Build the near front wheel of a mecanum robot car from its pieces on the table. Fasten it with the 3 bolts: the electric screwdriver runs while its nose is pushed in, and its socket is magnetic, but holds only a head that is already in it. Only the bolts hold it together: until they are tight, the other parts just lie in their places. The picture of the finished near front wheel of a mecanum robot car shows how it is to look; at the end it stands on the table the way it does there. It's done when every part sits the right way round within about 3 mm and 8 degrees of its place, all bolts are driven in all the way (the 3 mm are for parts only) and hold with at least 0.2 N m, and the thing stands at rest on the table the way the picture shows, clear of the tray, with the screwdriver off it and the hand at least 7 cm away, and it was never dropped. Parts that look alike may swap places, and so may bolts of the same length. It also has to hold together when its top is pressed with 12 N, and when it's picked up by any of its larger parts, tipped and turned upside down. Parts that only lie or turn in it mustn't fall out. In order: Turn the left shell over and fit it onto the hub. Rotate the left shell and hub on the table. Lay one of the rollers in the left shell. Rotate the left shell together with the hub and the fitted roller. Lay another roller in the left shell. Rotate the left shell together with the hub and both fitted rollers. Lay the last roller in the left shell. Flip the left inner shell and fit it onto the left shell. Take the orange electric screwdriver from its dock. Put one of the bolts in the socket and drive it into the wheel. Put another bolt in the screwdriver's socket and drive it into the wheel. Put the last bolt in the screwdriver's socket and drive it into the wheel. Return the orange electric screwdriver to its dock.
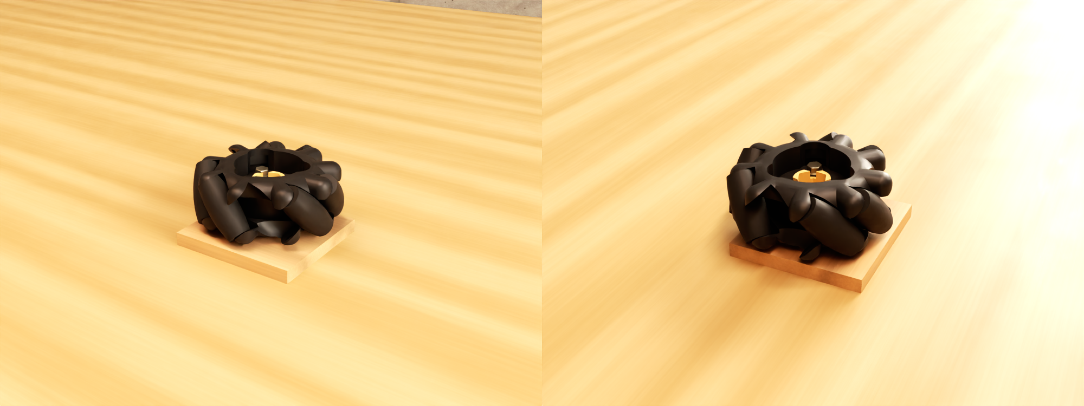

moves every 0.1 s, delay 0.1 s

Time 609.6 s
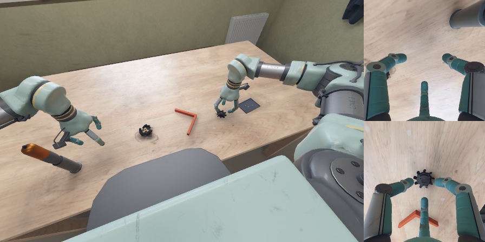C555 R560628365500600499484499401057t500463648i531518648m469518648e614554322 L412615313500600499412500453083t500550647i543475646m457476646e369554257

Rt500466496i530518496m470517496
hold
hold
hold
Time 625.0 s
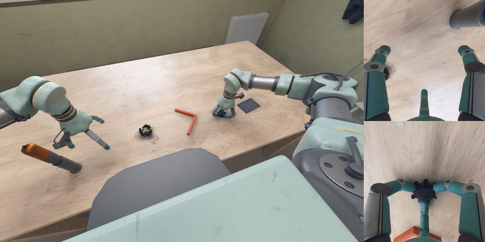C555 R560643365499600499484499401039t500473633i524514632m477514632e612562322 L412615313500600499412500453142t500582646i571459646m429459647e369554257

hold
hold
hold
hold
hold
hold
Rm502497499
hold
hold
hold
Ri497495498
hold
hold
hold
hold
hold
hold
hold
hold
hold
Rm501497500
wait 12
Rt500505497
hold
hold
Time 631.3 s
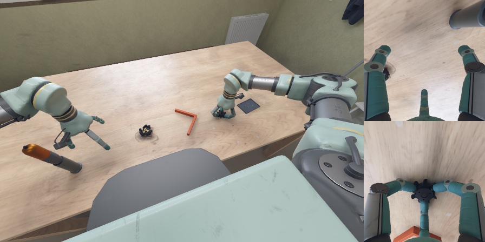C555 R560643365500600499484499401039t500473633i524514632m477514632e612563322 L412616313500600499412500453142t500582646i571459646m429459647e369552257

Re498503501 Le503474505
Le504472506
hold
Le503487504
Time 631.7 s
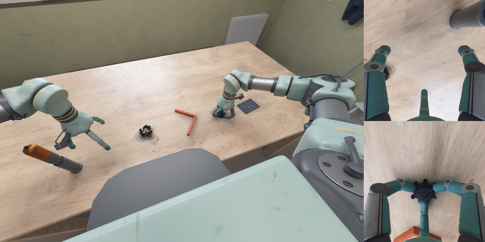C555 R560644365499600499484499401039t500472633i524514632m477513632e612563322 L412617313500600499412500453142t500582646i571459646m429459647e369543259

hold
hold
hold
hold
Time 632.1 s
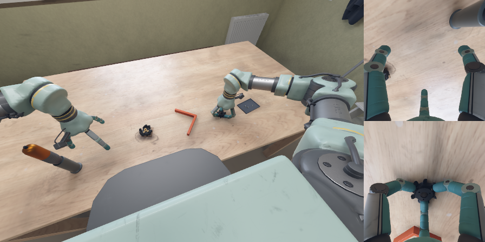C555 R560643365499600499484499401039t500472633i524514632m477513632e612563322 L412616313500600499412500453142t500582646i571459646m429459647e370539259

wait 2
Lt500495500i496502500m504502500
R500496499 L501496499501501498500t500487500i489506500m510506500
R500493499 L503493499502502495500m510506500
R500487499 L506488500504505491500t500490500i490506500m509505500
R499481499 L509483500506507487500t500494500i490506500m509505500
R496474498500500502500 L512478501508509483500t500495500i490506500m509505500
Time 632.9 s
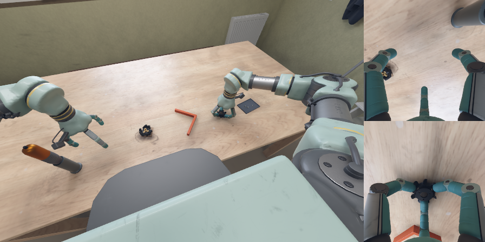C555 R560642365500600499484499401039t500472633i524514632m477513633e612563322 L413614313505600501411505455122t500569647i560465647m440465647e369540257

R492470496499500504500 L514475501510510480500t500495500i490506500m509505500
R484466492498499508500 L515473501511511479500t500494500i490506500m509505500
R474464488496498511500 L516471501511511479500t500493500i490506500m509506500
R463462484495497516500t500505498 L516471501512511479500t500492500i490506500m509506500
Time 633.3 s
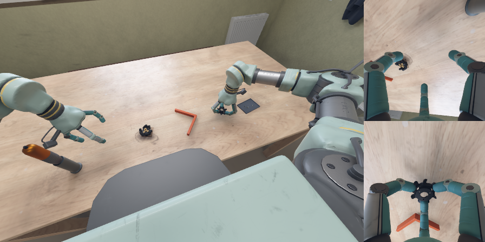C555 R557633364496600498484498401039t500472633i524514632m477513633e614559321 L418607314526596509410527466101t500562647i548472647m450471647e365542249

R455461481494496520500 L516471501513511479500t500491500i490506496m510506499
R451462479493496523500 L516472502514510479500t500491500i490506491m510506494
R449462478493496525500 L516472502514510479500t500492500i489506488m510506491
R449462477493496525500 L517472502515509479500t500492499i496502494m511506487
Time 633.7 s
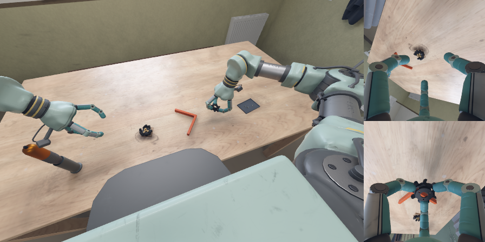C555 R543621358476597492489489401039t500472633i524514632m477513633e614558321 L424598315549585517416552483075t500552647i535480643m462478646e363545242

R448462477493496525500 L517472502515509479500t500488493i496502494m504502494
R448462477493496525500 L517472502516508480500t500488490m504502494
R447462478494496526500 L516472502517507480500t500489488
R448462478494496526500e490511507 L517473502517507480500t500492496i497502499m505503497
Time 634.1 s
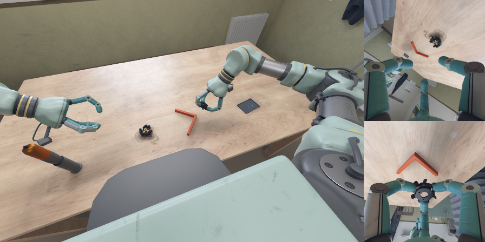C555 R525608351450585483498479402039t500472633i524514632m477513633e613560322 L430588316570568524430571502054t500539641i528484634m471483635e362549237

R448462478494497526500 L517473502518506480500t500492501i489506494m511506494e500517495
R448462478495497525500 L517473502518506480500t500488499i482510489m517510490
R447461479495498525500 L517472503518505480500t500488494i484509490
R447462478495497526500 L518473502518504481500t500505497i509495504m491495504
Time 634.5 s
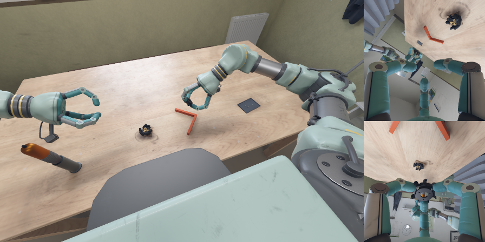C555 R503597344429566475509474404039t500472633i524514632m477513633e606565324 L432580318585545529448583523032t500528637i519489629m481489628e357556235

R447463477495498526500 L518474503518503481500
R447464476495498526500 L519475503518502482500t500510501
R447463476495499526500 L520477503517502483500t500503499
R447464476495499526500 L520481503514501486500
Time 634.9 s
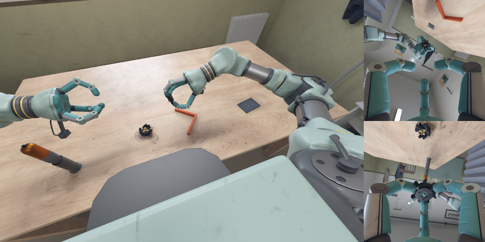C555 R484584336414542470520473406039t500472633i524514632m477513633e599573327 L438571319593519532468585542044t500531634i526485632m474485632e358563235

R448464477496499526500 L521486504510501489500
R451466479496499524500 L521491505
R457469481497500521500 L522495506503500497500
R467476485497500516500 L521497505
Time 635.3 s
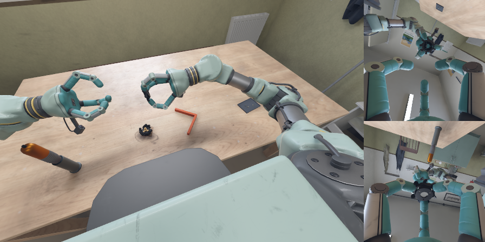C555 R466571329407514467529475408039t500473633i523514632m477513633e586584330 L445565321595502532480582554048t500532633i528484633m472484632e360570238

R477483489498500512500m501497499 L519498504
R488490493 L515498503
L511499502
L507499501500500500500
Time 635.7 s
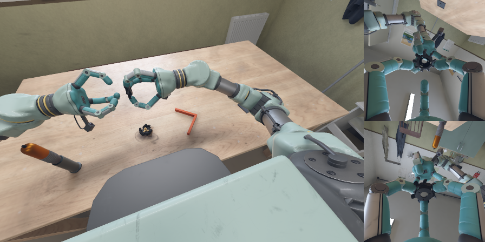C555 R457565325406499467533477408038t500473633i523514632m477513633e577590330 L451565323595501532481582555048t500532633i528484633m472484632e362572242

hold
hold
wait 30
L502499500
L504498500
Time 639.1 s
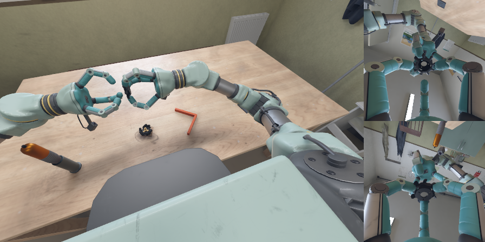C555 R457564325406498467533477408038t500473633i523514632m477513633e577590330 L452565323595501532481582554048t500532633i528484633m472484632e362572243

L508498502500501499500
L511498503500501498500
L513498504500501498500
L513497504499501498500
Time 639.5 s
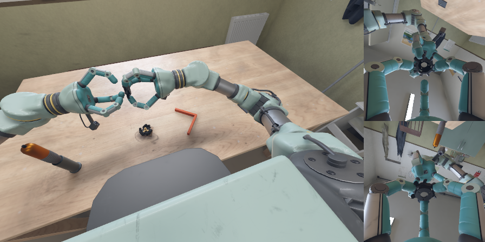C555 R457564325406498467533477408038t500473633i523514632m477513633e577590330 L454565324595500531482582555048t500532633i528484633m472484632e363572245

Rm501497498 L511497503
L508497502500501499500
L505498500
Rm501497499
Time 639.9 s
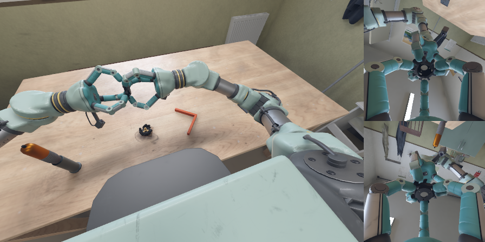C555 R457564325406498467533477408039t500473633i523514632m477513632e577590330 L458564325595498530484583554048t500532633i528484633m472484632e364573248

L502499499
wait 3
Lt500501501m503501500
Lm504502500
hold
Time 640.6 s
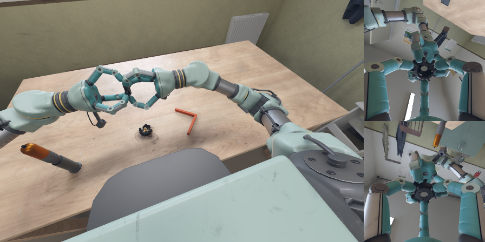C555 R457564325406498467533477408039t500473633i523514632m477513632e577590330 L458564325595498530485582554048t500532633i528484633m473485632e364574249

Lm504502500
Li499501500m501500500
Lt500497499i496502498m503501498
Lt500495498i493504497m506503497
Lt500495498i493504497
L501499499500500500500m506504497
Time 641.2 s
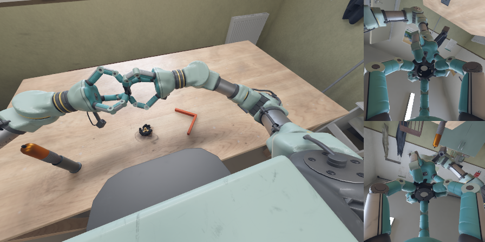C555 R457564325406498467533477408039t500472633i524514632m477513632e577590330 L458564325595498530485583554043t500531633i526485632m475486632e364574249

hold
Lt500496499
Lm507503497
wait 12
Ri496496497
hold
hold
hold
hold
Rt500503499i498498499m500498500
Rt500501500i500499500m500499500
Rt500499500i501501500m499501500
Rt500497500i502501500m497501500
Rt500496500i504502500m496502500
Rt500496501i504502501m496502501
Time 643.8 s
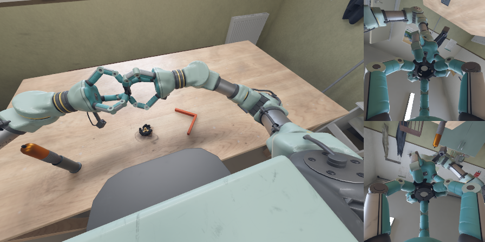C555 R457564325406498467533477408042t500471633i525514632m475514632e577590330 L458564325595498530485583554043t500530632i526485632m475486632e364574249

Rt500496501i503502501 L501498499
Rm498502501
Rt500497501m498502501
Rt500500501
R502499500t500501500
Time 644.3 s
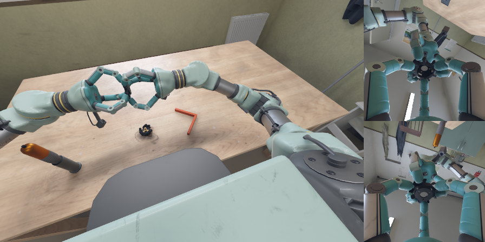C555 R457564325406498467533477408050t500466634i528516633m472516633e577590330 L458564325595498530485583554042t500530632i526485632m475486632e364574249

R505499501
R510499502
R516499504
R521499506 L501500499500500501500
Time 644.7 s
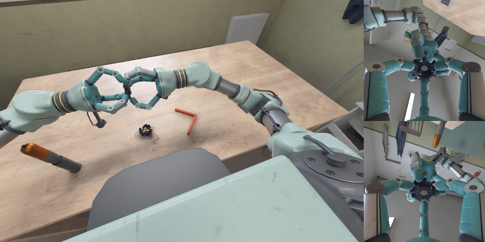C555 R459564325406498467533477408050t500467634i528516633m471516633e578590330 L458564325595498530485583554042t500530632i526485632m475486632e364574249

R526500508500500499500 L501502499500500503500
R531502510499500497500t500506499i494497499m506497499 L500506500499500505500
R537507513497501493500t500512499i490494499m511494499 L499510501499500509500
R543512515494501488500 L499515502498500513500
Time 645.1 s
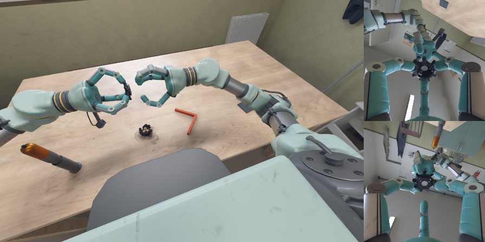C555 R467565328406499467532476408045t500470633i526515633m473515633e584590327 L458566325595501530482582554042t500530632i526485632m475486632e364573249

R549518518491502483500t500508500i495497500m505497500 L499519502498501516500
R553522521489503479500t500501500i499500500m501500500 L499522503498501518500
R556525523487504475500t500502498i497499498m503498498 L499524503498501520500
R556526524487504474500t500502498i496498497m504498497 L499524504498501520500
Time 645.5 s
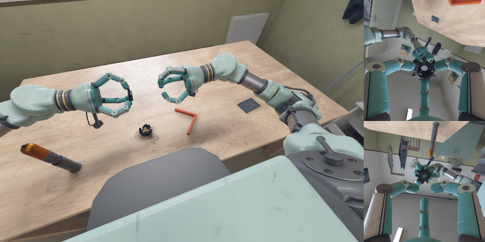C555 R483572335406515469523461411028t500479633i519511633m481511633e597583323 L457573327594519529468579552042t500530632i526485632m475486632e363566251

R557527524487505473500 L499524503497501520500
R557527524487507473500t500502500i497498499m503498499 L499524503497501520500
R557527524488509473500t500502500 L499524503497501520500
R557527523488510474500 L499524503498501520500
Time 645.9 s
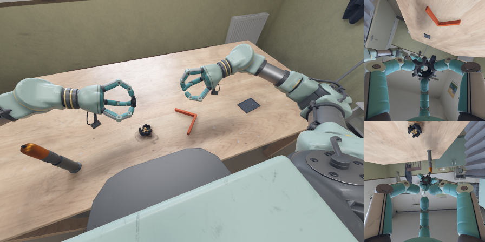C555 R502582344412538471503444417020t500482631i515509630m485509630e608572319 L457582328587540527451571551042t500530632i526485632m476486632e363557255

R556527523489511474500t500498501i502501502m498501502 L499524503497502520500
R556528522489512474500 L498524504497502520500
R557528522490513474500 L498524504497502520500
R557528522491514474500 L498524504497502520500
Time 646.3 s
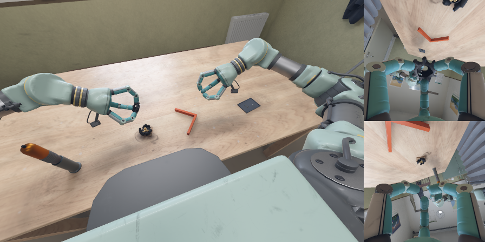C555 R521592352423559475475436427022t500481632i516509632m484509632e614564315 L456591329577560524438560550042t500530632i526486632m476486632e366549261

R557527522492515474500 L499524503497503520500
R556527522493516475500 L499524503497503520500
R556527523494517475500 L499524503497503520500
R556528523495517475500 L499524503496503520500
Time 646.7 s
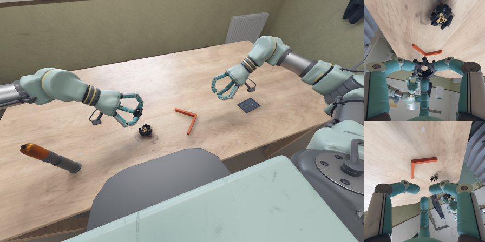C555 R541603360439577481445441440023t500480632i517510632m483510632e617560313 L455600331562576519427547550042t500530632i526486632m476486632e370542268

R556528522496518476500 L499524504496503519500
R556528522497519476500 L499524504496503519500
R556528521498520476500 L498524503496503519500
R555528521500520477500 L498524503496503519500
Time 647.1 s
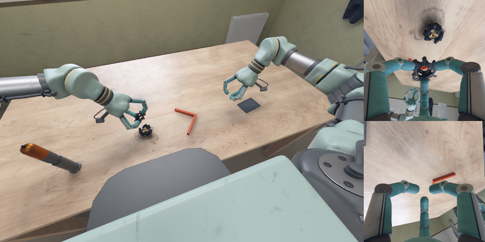C555 R560613368459590487420457457023t500480632i517510632m483510632e618558313 L454609332544589513420532551042t500530632i526486632m476486632e378536277

R555529522501521477500 L498525503496503519500e535487531
R554529522502521478500 L498525504496503519500
R552529521503520479500 L498525503495504519500
R546529518503518481500 L499526503495504519500
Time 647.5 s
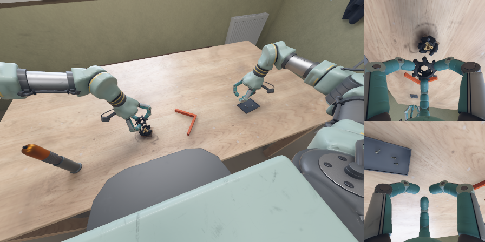C555 R584622376481598495404480478023t500480632i517510632m483510632e622556313 L458616333524597507416517552042t500530632i526486632m476486632e393530286

R538527514503515484500 L499525502495504518500
R528522511503511488500 L500524502496503516500
R517517506502507493500 L499524501497502512500
R508511503 L500522500498501508500
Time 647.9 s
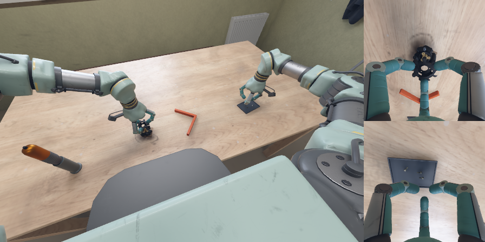C555 R596632381497600499400497494023t500480632i517510632m483510632e620559315 L457626334505600501417503555042t500530632i526486632m476486632e405530295

L499519499
L499515499500501502500
L499511499
L500506499
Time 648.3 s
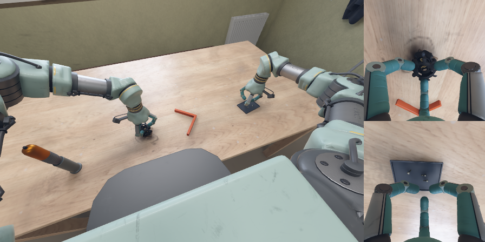C555 R598634382499600500400499496023t500480632i517510632m483510632e619560315 L457632335499600499417500556042t500530632i526486632m476486632e411534298

L500502499
hold
hold
hold
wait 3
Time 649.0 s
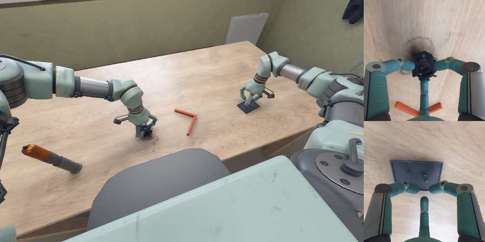C555 R598634382499600500400499496023t500480632i517510632m483510632e619560315 L457634335499600499417500556042t500530632i526486632m476486632e411535299

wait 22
L500500498500499499500
L500500497500499496500
L500501497
L499500497500500497500
hold
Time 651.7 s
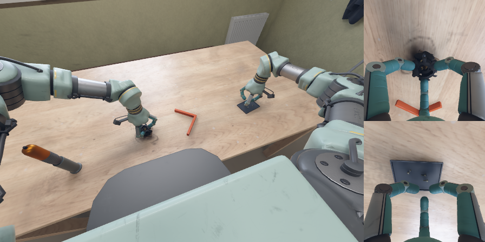C555 R598634382499600500400499496023t500480632i517510632m483510632e619560315 L457634334502600499417502555042t500530632i526486632m476486632e409536298

hold
L500499499
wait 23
L499501498
L499502498501500499500
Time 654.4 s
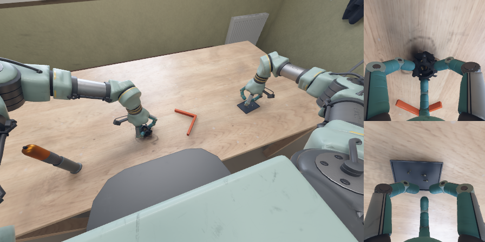C555 R598634382499600500400499496023t500480632i517510632m483510632e619560315 L457634334503600499417503556042t500530632i526486632m476486632e409536298

L499503498
hold
L500498499500500500500
hold
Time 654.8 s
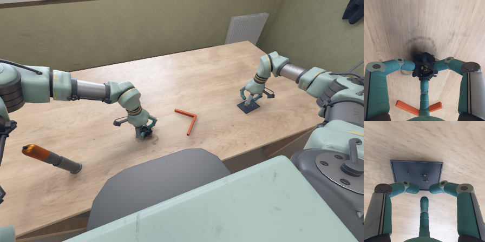C555 R598634382499600500400499496023t500480632i517510632m483510632e619560315 L457635334504600500417503556042t500530632i526486632m476486632e408537298

L500497499
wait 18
L499499499
hold
L499500499
L499500498
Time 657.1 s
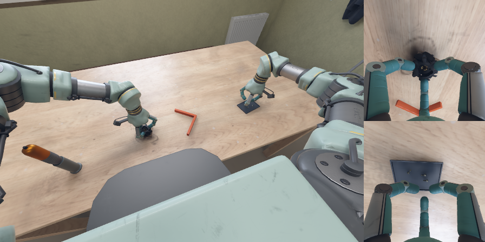C555 R598634382499600500400499496023t500480632i517510632m483510632e619560315 L457635334503600499417503556042t500530632i526486632m476486632e408537298

L499501498
L500500498
L500500499
L500500499
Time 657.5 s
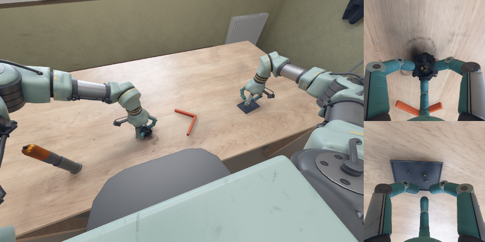C555 R598634382499600500400499496023t500480632i517510632m483510632e619560315 L457636334503600499417503556042t500530632i526486632m476486632e408537298

hold
L499500499
hold
L499500499
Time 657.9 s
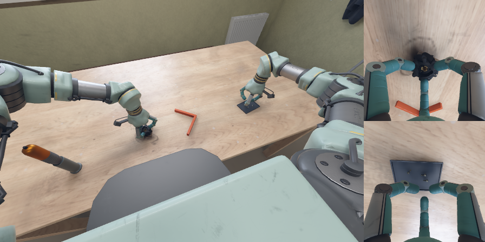C555 R598634382499600500400499496023t500480632i517510632m483510632e619560315 L457636334503600499417503556042t500530632i526486632m476486632e409537298

hold
hold
hold
hold
Le494513498
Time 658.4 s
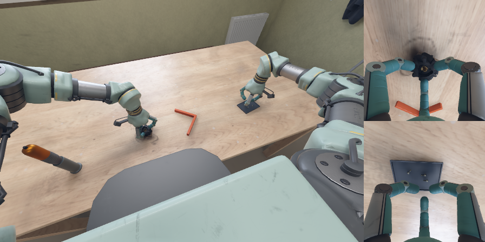C555 R598634382499600500400499496023t500480632i517510632m483510632e619560315 L457636334504600499417503556042t500530632i526486632m476486632e408538298

hold
hold
hold
hold
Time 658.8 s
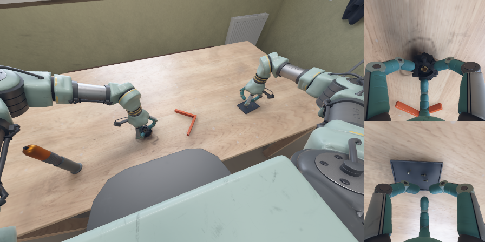C555 R598634382499600500400499496023t500480632i517510632m483510632e619561315 L457637334504600499417503556042t500530632i526486632m476486632e407541297

hold
hold
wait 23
L500498499500499500500
L500498499500497500500
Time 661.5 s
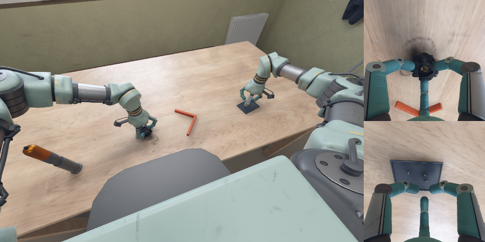C555 R598635382499600500400499496023t500480632i517510632m483510632e619561315 L457637334503600500417503556042t500530632i526486632m476486632e407541297

L500497499501496500500
hold
L499498498500498500500
L499499498500499500500
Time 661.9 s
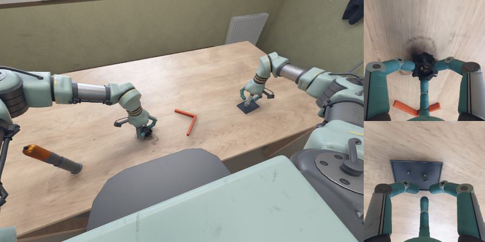C555 R598635382499600500400499496023t500480632i517510632m483510632e619561315 L457636334503600500415503553042t500530633i526486632m476486632e407541297

hold
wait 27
L500499499
L500499499500499500500
hold
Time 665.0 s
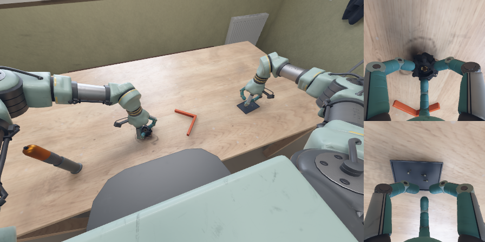C555 R598635382499600500400499496023t500480632i517510632m483510632e619561315 L457636334503600500415503552042t500530633i526486632m476486632e406541297

L500499499500498500500
L500500499500499500500
hold
L500500499500501500500
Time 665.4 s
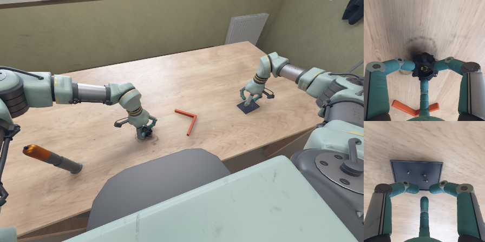C555 R598635382499600500400499496023t500480632i517510632m483510632e619561315 L457636334503600500414503551042t500530633i526486632m476486632e407541297

hold
L500501499500502500500
L499501499500502500500
L499501499500502500500
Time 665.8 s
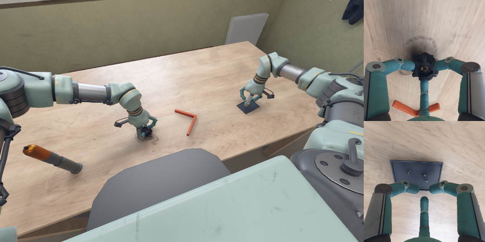C555 R598635382499600500400499496023t500480632i517510632m483510632e619561315 L457637334503600500415503552042t500530633i526486632m476486632e407541298

hold
L499501499500501500500
L499501499500501500500
hold
